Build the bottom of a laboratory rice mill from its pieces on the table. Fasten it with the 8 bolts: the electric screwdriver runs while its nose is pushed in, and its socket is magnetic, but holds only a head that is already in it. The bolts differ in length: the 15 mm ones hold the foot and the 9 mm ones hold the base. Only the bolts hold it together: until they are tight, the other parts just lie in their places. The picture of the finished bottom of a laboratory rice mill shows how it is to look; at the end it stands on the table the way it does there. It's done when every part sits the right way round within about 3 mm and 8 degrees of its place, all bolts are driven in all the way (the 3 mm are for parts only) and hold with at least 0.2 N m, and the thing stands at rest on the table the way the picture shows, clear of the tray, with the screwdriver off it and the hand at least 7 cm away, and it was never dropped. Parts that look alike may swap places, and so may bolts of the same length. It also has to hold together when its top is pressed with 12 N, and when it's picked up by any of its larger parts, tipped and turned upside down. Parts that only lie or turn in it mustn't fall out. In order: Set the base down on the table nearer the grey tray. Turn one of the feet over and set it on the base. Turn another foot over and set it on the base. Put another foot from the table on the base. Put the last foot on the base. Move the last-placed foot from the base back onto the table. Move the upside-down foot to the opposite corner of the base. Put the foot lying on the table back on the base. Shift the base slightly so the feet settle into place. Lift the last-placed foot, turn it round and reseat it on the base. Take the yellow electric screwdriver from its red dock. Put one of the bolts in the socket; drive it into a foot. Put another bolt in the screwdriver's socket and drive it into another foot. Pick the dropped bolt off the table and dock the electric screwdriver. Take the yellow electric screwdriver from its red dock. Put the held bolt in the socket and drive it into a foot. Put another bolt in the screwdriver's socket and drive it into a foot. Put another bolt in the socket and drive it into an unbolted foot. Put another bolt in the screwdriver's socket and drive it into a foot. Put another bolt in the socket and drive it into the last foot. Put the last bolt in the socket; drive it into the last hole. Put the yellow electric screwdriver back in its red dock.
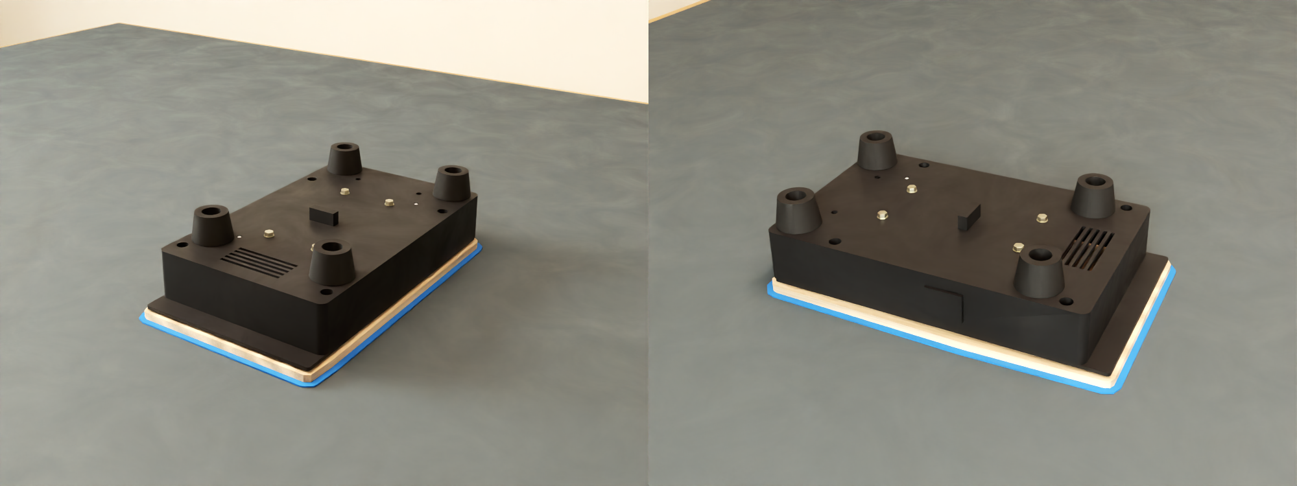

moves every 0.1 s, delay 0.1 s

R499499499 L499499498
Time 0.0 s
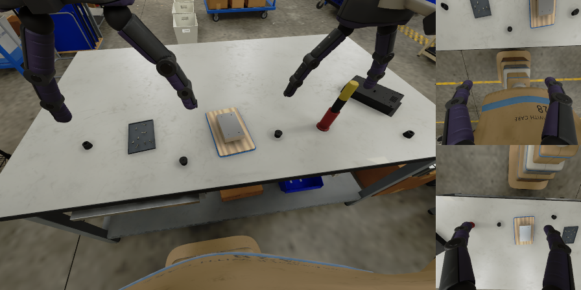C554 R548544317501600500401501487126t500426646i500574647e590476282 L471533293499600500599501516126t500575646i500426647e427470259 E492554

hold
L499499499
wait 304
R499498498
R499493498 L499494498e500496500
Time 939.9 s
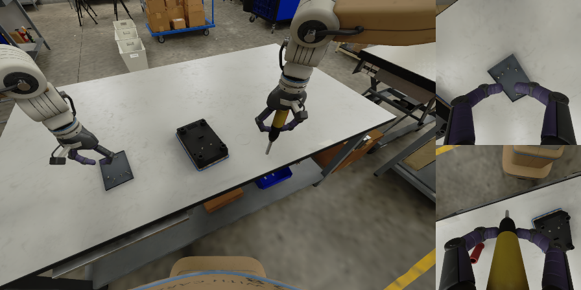C550 R541591342499600500400499493023t500478630i500518630e575508299 L406614329501600500400501499017t500517630i500484630e380525288 E500550

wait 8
L501499499
R499497498500501503500 L501504499
R497496498500502506500 L500511498
R495496498500503511500 L500519498
R492496497499504515500 L500525498
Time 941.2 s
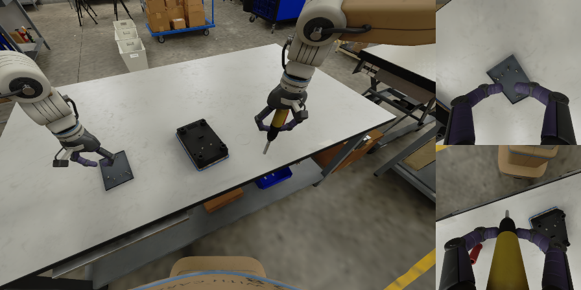C550 R539590342493600500400493495023t500478630i500518630e577508299 L406618329501600499400501499017t500517630i500484630e381526288 E500550

R489496496499506519500 L501525499501499500500
R486496494500507522500 L501522499
R485497493500506524500 L501518498
R485499492501506524500 L500515498
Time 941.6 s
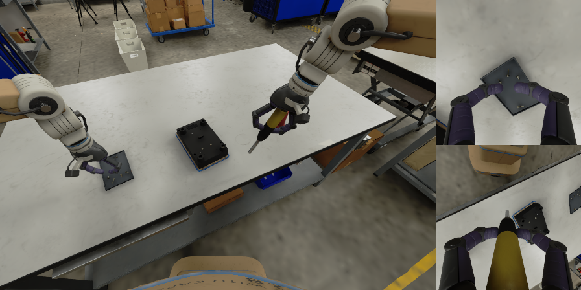C550 R533589341465593502407465503023t500478630i500518630e592514298 L406629329501600500400501498017t500517630i500484630e381533289 E500550

R484501491502507524500 L500511498
R482503490502507524500 L500507497
R480504490502507524500 L500503498
R479505489503507524500e524538485
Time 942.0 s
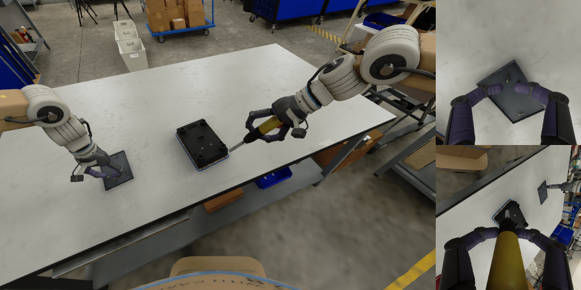C550 R524591338436576509425435510023t500478630i500518630e608528293 L406634329501600500400501498017t500517630i500484630e382536290 E500550

R477507488504507525500
R475508488505507524500
R471510487506507524500
R470511486506507524500
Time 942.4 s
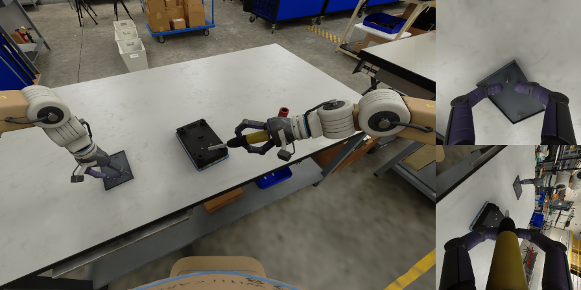C550 R513594334415549521452413512023t500478630i500518630e616545286 L406634329501600500400501498017t500517630i500484630e381536290 E500550

R468512485506507524500
R468514486507507523500e482552489
R471512488507507520500
R474510489506506517500
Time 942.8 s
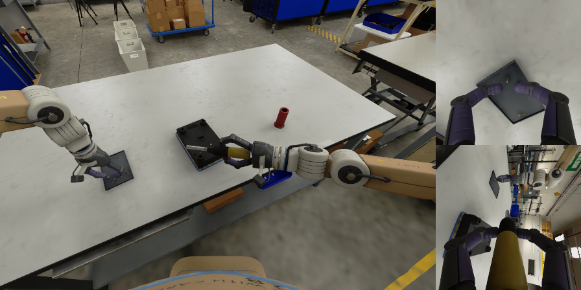C550 R499599329407517533484401506023t500478630i500518630e613566281 L406634329501600500400501498017t500517630i500484630e382536290 E500550

R479507491505504513500
R485504494504503509500
R493501496
hold
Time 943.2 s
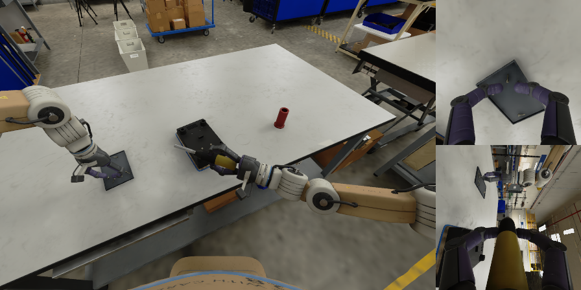C550 R492602327408499539501400500023t500478630i500518630e604580278 L406634329501600500400501498017t500517630i500484630e382536290 E500550

hold
hold
hold
hold
hold
Ri500471480
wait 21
Lt500498500i500501500
L501500499t500497499i500502499
L502502498t500495498i500507497
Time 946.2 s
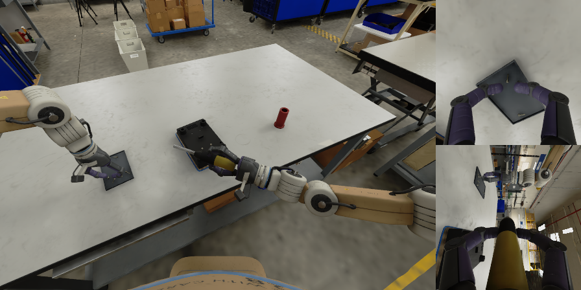C550 R491602327408499539501400500023t500478630i500518630e603581277 L406634329501600500400501498016t500517630i500484630e382536290 E500550

L502504497t500492495i500513493
L501506497t500488493i500518489
L501506497t500489494i500516491
L501506497t500505504i500492506
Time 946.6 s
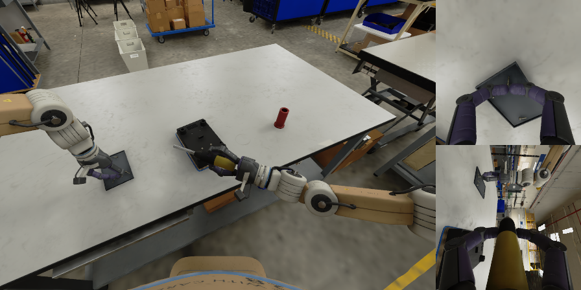C550 R491602327408499539501400500023t500478630i500518630e603581277 L406637328501600500400501498000t500508626i500495625e382538290 E500550

L501504498t500506505
L501502499
hold
L500499499
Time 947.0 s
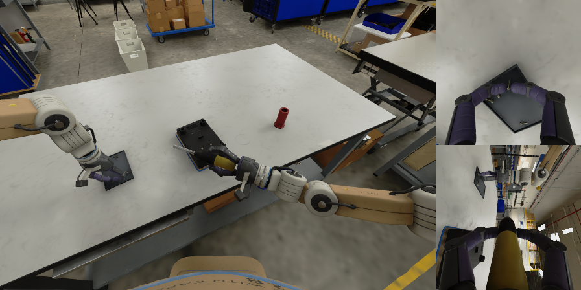C550 R491602327408499539501400500023t500478630i500518630e603581277 L406639328501600500400501498007t500513630i500489630e382539290 E500550

hold
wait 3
L501500498
L501501498
L500501499
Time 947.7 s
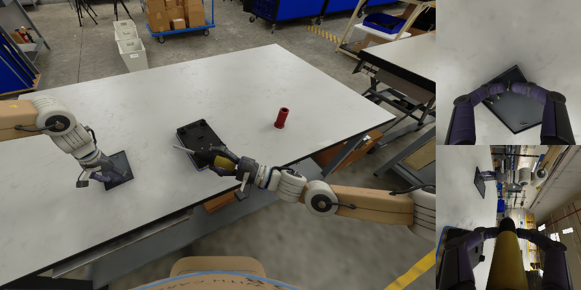C550 R491602327408499539501400500023t500478630i500518630e603581277 L406640328501600500400501498009t500513630i500487630e382539290 E500550

L500501499
L501501499
L501501499
L501501499
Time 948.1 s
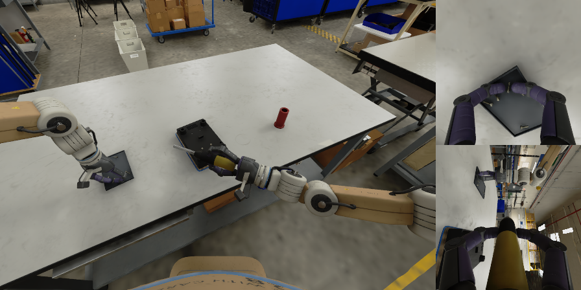C550 R491602327408499539501400500023t500478630i500518630e603581277 L406641328501600500400501498009t500513630i500487630e383540290 E500550

Lt500498500i500501500
L500501499t500497499i500504498
Lt500495498i500507497
hold
L501500499
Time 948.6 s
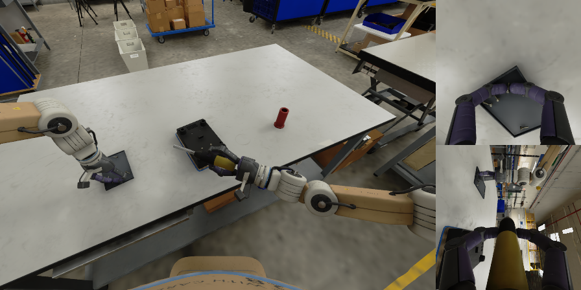C550 R491602327408499539501400500023t500478630i500518630e603581277 L406641328501600500400501498001t500509628i500492628e383540291 E500550

Lt500498500i500503499
Lt500497500
L501500499
L501501499i500504499
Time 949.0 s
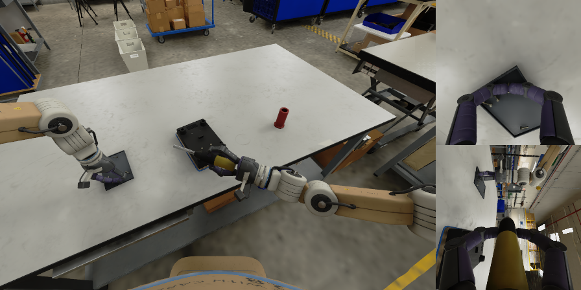C550 R491602327408499539501400500023t500478630i500518630e603581277 L406641328501600500400501498000t500508628i500493628e383541291 E500550

L501501498500500500500
hold
hold
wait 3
L501500498t500495498i500507496
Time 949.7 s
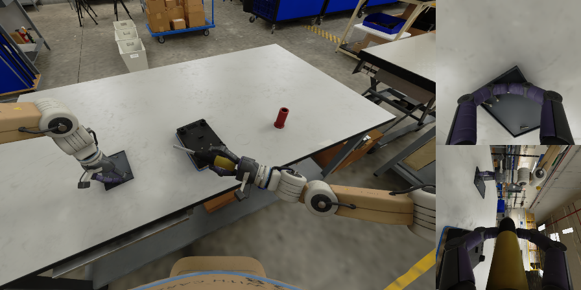C550 R491602327408499539501400500023t500478630i500518630e603581277 L406641328501600500400501498000t500508628i500493628e383541291 E500550

Lt500491495i500513492
Rt500520487 L501498498t500490494i500515490
L501495498t500489494i500516490
L501492499t500490494i500516489
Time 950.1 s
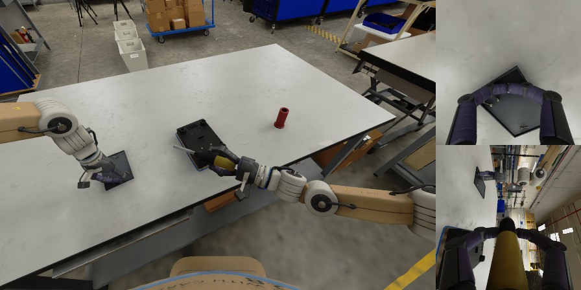C550 R491602327408499539501400500023t500478630i500518630e603581277 L406641328501600500400501498000t500507628i500493629e383540291 E500550

L501488500
L500486499i500517488
L500485499
L501487500
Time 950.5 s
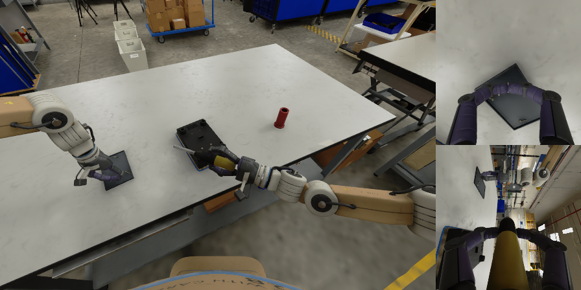C550 R491602327408499539501400500023t500478630i500518630e603581277 L406637328501600500400501498000t500507629i500493629e382538290 E500550

L501492499
L501496499
hold
hold
hold
